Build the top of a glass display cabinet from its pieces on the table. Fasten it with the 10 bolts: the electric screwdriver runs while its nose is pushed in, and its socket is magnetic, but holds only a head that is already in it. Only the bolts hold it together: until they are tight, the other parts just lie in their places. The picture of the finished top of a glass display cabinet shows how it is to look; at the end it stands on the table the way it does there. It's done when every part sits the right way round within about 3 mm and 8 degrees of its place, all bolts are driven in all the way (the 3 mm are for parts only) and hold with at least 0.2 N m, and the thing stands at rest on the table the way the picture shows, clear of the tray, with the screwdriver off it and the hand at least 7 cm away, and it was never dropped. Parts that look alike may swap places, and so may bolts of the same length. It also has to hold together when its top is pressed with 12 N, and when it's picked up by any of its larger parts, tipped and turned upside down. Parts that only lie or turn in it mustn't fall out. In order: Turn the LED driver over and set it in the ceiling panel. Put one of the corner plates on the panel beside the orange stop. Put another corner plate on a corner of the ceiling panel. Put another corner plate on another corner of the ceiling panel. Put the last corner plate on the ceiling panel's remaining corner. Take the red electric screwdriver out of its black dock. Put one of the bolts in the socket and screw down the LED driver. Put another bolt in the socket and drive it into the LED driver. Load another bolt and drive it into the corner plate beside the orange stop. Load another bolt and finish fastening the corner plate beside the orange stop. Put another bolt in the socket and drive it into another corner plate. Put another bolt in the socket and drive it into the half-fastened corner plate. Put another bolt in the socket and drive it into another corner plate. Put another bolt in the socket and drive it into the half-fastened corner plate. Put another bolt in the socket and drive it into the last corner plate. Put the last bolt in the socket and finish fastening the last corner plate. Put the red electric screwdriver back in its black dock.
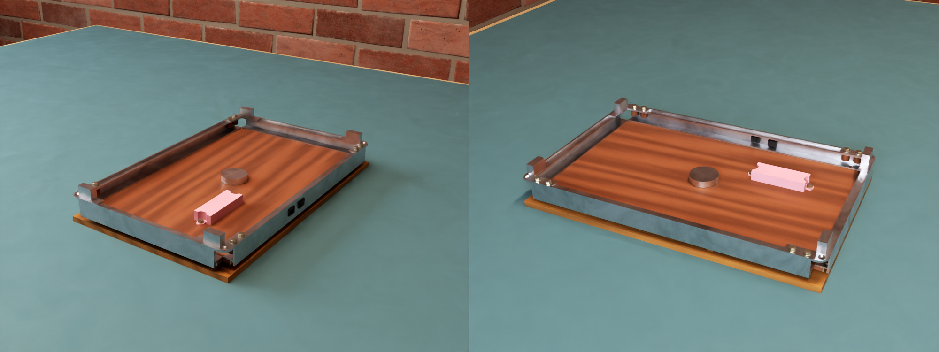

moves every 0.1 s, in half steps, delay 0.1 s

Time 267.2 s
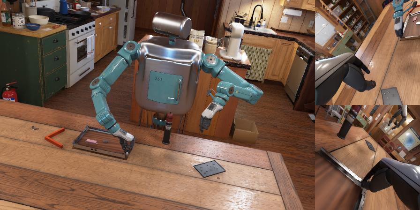C526 R489716546512599498597488480000t515538624i516557626m507545565e438660615 L581667541502600500564499577015t515474625i515432625m506457574e653638600

R497502494
R499504493
R499504496
R496504498
R493504501500502503500
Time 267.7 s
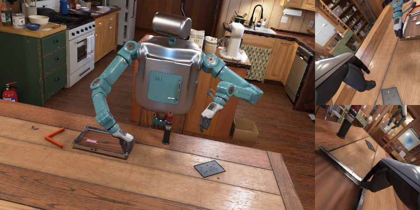C526 R489717545512599498597488480000t515538624i516557625m507545565e439660615 L581667541502600500564499577015t515474625i515432625m506457574e653638600

R491504502501502504500
R493504501500500506500
R494502500500500506500
R496502501501500504500
Rt500505498
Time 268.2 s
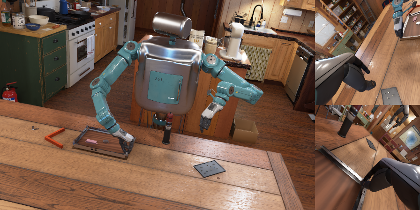C526 R488717546508600498598491480000t515540624i516558626m507545565e438660615 L582667541501600500564499577015t515474625i515432625m506457574e653638600

R499502499
R501502499
R504502499
R504502499
R503502500t501506498
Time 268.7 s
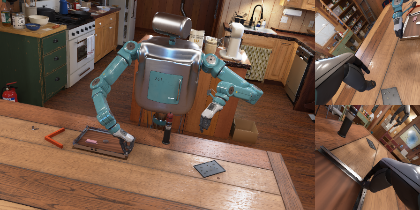C526 R489717546508600498598492480000t515539624i516557626m507545565e439660614 L581667541502600500564499577015t515474625i515432625m506457574e653638600

R501502504
R501502504501500501500
R501502504501500504500
R501502501501500504500
R501502499501500504500
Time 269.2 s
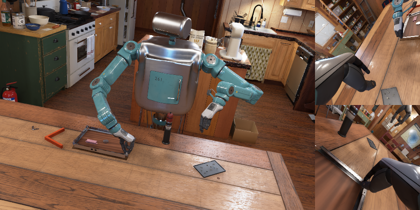C526 R489717546506600499598494480000t514539624i516557626m507545565e438660615 L581667541502600500564499577015t515474625i515432625m506457574e653638600

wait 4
Rt502506498
hold
Rt501503499i501497499
Rt499500500i500501500
Rt500499500
Rt500498500i500502500
Rt500498500i499502500
Rt500497500i499503500
Rt500492500i499508500m500500502
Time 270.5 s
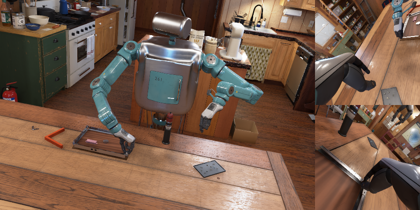C526 R489717546505600499598495480001t514536624i516559626m507545565e439659614 L581667541502600500564499577015t515474625i515432625m506457574e653638600

Rt501491500i500508500m500497504
Ri500506500m500498505
Rm500500503
Rm500500502
Rm499500502
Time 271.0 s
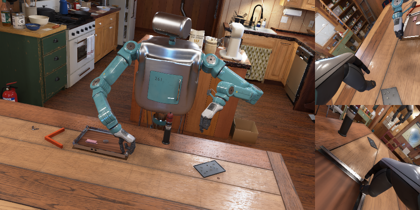C526 R489717546505600499598495480014t515527624i515568626m507543570e439659614 L581667541502600500564499577015t515474625i515432625m506457574e653638600

hold
Rm500500502
Rm500500502
Rm500500502
Rm500500502
Rm500501502
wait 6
R499498499
R497486494
R498472489
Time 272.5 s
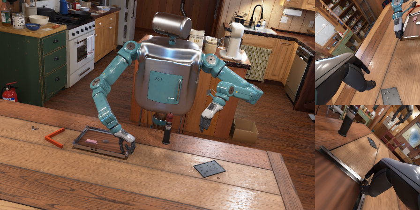C526 R489717546505600499598495480014t515527624i515568626m506543574e439659614 L581667541502600500564499577015t515474625i515432625m506457574e653638600

R496466474500500503500
R493468463
R490476453501500504500
R487482447501500504500
R489484446
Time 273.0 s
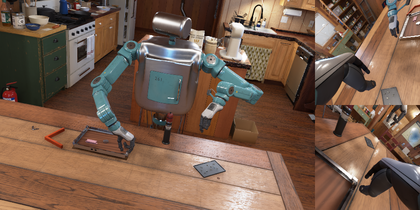C526 R487710538503600500598497480014t515527624i515568626m506543574e442654608 L581667541502600500564499577015t515474625i515432625m506457574e653638600

R490484450498500504500
R491486457500500506500
R493490466
R497494479
hold
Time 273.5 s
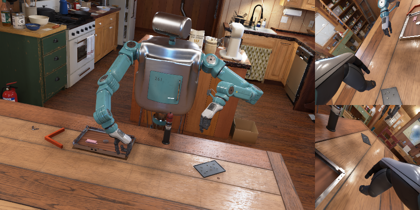C526 R484706526500600500598500480014t515527624i515568626m506543574e455645596 L581667541502600500564499577015t515474625i515432625m506457574e653638600

hold
hold
hold
hold
hold
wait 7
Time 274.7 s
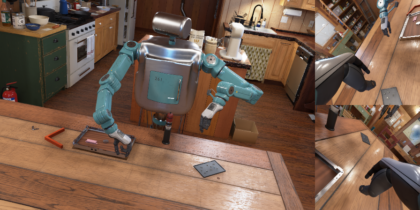C526 R484706525499600500598501480014t515527624i515568626m506543574e455645596 L581667541502600500564499577015t515474625i515432625m506457574e653638600

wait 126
Ri500498500
R493490501497504500500t500502500i500496499
R483476505494512500500t501506499i501493498m500500497
R461476514490524498500t500501500i499500500m499500500
R441486521487536498500m500500501
R422500527485548495500i499503501e396530591
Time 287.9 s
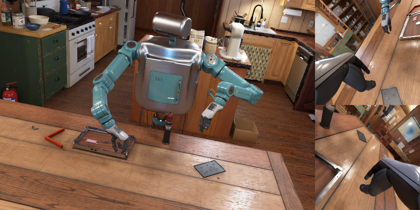C526 R477702527499600493593498464010t515529624i515565625m506543574e440650606 L581667541501600500564499577015t515474625i515432625m506457574e653638600

R412510531481556493500
R406514533481558493500t500499500
R404508531482558489500
R401504530484558488500
R398502533486558488500
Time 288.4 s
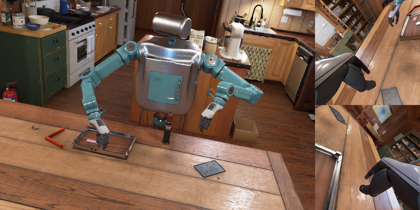C526 R452704535499597477562483424012t515528624i515566625m506543574e419654632 L581667541501600500564499577015t515474625i515432625m506457574e653638600

R398502533491556487500
R399504532492554485500
R402504532494552487500
R405502535495552486500
R405498538498550486500
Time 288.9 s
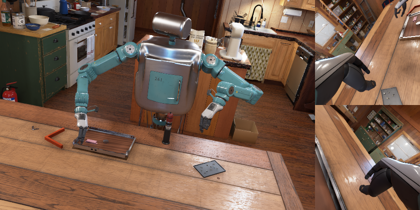C526 R425704543498596471516472405012t515527624i515566625m506543574e412653650 L581667541501600500564499577015t515474625i515432625m506457574e653638600

R407496541501548486500
R409498542502548487500
R409502545502548487500
R409504545503546489500
R410502546506544489500
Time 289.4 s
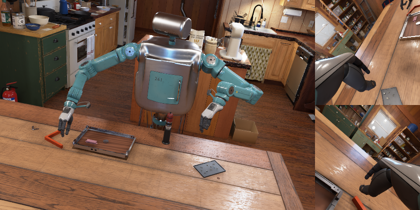C526 R403704553498596473476473407012t515527624i515566625m506543574e410652660 L581667541501600500564499577015t515474625i515432625m506457574e653638600

R411504548508542490500
R411506551508540490500
R412506555510538491500
R415504558512538492500
R420506561510536493500
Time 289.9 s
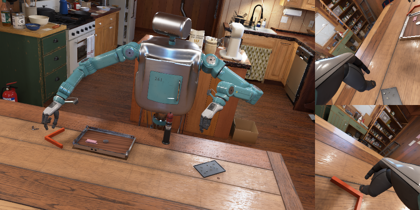C526 R377705569498598482438485423012t515527624i515566625m506543574e408648667 L581667541501600500564499577015t515474625i515432625m506457574e653638600

R423508564512536495500
R423512564512534495500
R422514563513532496500
R423516564513532496500
R425516563513530499500
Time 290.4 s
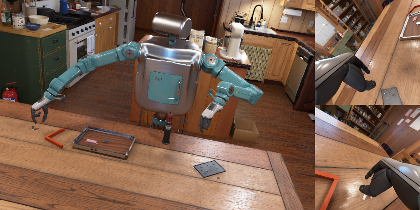C526 R356708586499600492417495444012t515527624i515566625m506543574e407645668 L581667541501600500564499577015t515474625i515432625m506457574e653638600

R436518555513526499500
R448522544510520499500
R464530532507514499500
R478534520506508500500
R490526509503504500500
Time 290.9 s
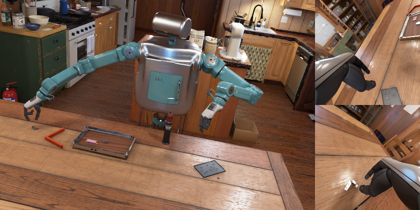C526 R344714597500600500409500458012t515527624i515566625m506543574e408646665 L581667541502600500564499577015t515474625i515432625m506457574e653638600

R496512501
hold
hold
hold
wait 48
R503504497
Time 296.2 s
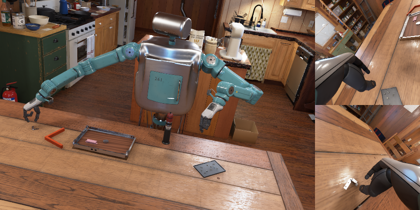C526 R343716598500600501409500459012t515527624i515566625m506543574e409648663 L581667541502600500564499577015t515474625i515432625m506457574e653638600

R505506493500498500500
R506508492500496500500
R505508493
R505508493500496500500
R503508492
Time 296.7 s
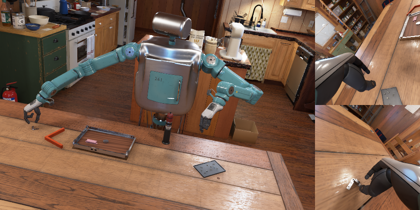C526 R344718596500600501410500457012t515527624i515566625m506543574e409649662 L581667541502600500564499577015t515474625i515432625m506457574e653638600

R503508492500498500500
R505508493500498500500
R504508496500496500500
R504508496
R502508496
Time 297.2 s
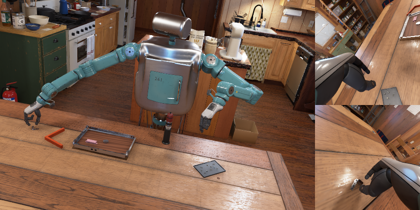C526 R346720594500600501411500455012t515527624i515566625m506543574e410651661 L581667541502600500564499577015t515474625i515432625m506457574e653638600

R502508496500498500500
R500508497
R501508499
R500508497
R500508497
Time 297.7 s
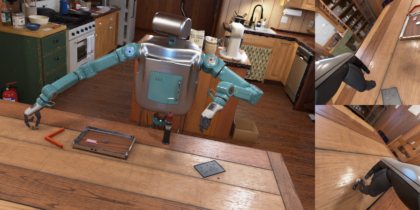C526 R346722593500600501411500454012t515527624i515566625m506543574e411652659 L581667541502600500564499577015t515474625i515432625m506457574e653638600

R499508499
R500506500
R500504500
R501504501
R500504500
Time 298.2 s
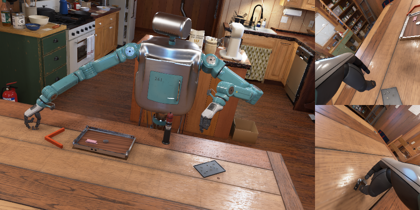C526 R346724593500600501411500454012t515527624i515566625m506543574e411653658 L581667541502600500564499577015t515474625i515432625m506457574e653638600

R501504499
R501504499
R501504501
R501504501
R500500500
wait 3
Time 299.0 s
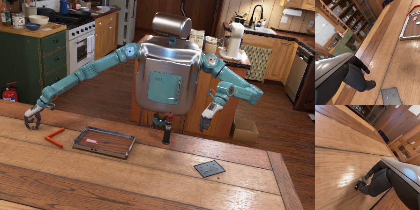C526 R346724593500600501411500454012t515528624i515566625m506543574e411653658 L581667541502600500564499577015t515474625i515432625m506457574e653638600

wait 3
Ri500499500
Rt500502500i500497500
R500498500t500506499i501493498m500500497
Rt500506499i501493498
R500498500t500499500i500501500m500500499
Rt500497501m500500502
Rt500497501
hold
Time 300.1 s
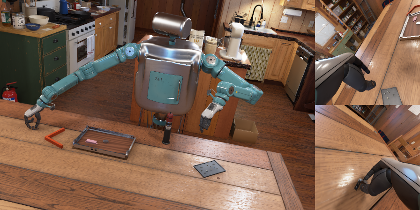C526 R346724593500600501411500454009t515529624i515564625m507543574e411653658 L581667541502600500564499577015t515474625i515432625m506457574e653638600

Rt500501500
Rt500505500i500497500
Rt500505500
Rt500505500i500496500
Rt500504500i500496500
Rt500504500i500496500
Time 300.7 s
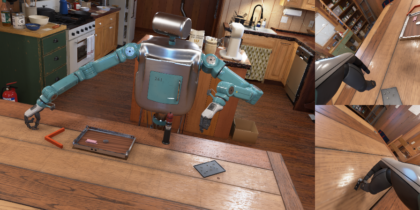C526 R346724593500600501411500454003t515534624i516561625m507544574e411653658 L581667541502600500564499577015t515474625i515432625m506457574e653638600

Rt500504500i501496500
Rt500504500i501496500
Rt500501500i500499500
Rt500504498i500496498m500500499
Rt501506498i501494498m500500497
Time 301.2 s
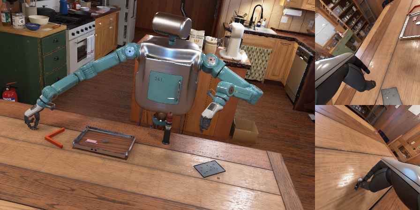C526 R346724593500600501411500454000t515537625i516557625m507544574e411653658 L581667541502600500564499577015t515474625i515432625m506457574e653638600

Rt500507498i501493498
Rm500500497
Rm500500497
Rt501507498m500500497
Rm500500497
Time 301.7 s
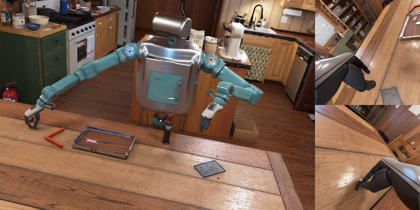C526 R346724593500600501411500454000t515538624i516556625m507544570e411653658 L581667541502600500564499577015t515474625i515432625m506457574e653638600

Rm500500497
Rm500500497
Rm500500497
Rm500501498
hold
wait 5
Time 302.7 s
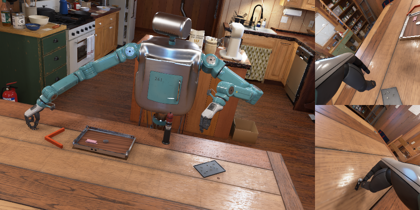C526 R346724593500600501411500454000t515538624i516557625m507545565e411653658 L581667541502600500564499577015t515474625i515432625m506457574e653638600

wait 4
R503494497500498500500
R513474494500496500500
R523454487500494500500
R541446477500488500500
R558450466500482500500
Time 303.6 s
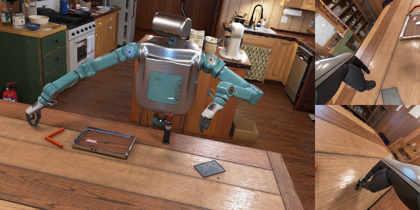C526 R350718591499600501413500451000t515538624i516557625m507545565e410651661 L581667541502600500564499577015t515474625i515432625m506457574e653638600

R574454460500478500500
R582456456499474499500
R584458456500472497500
R587462456500472497500
R590466459500470497500
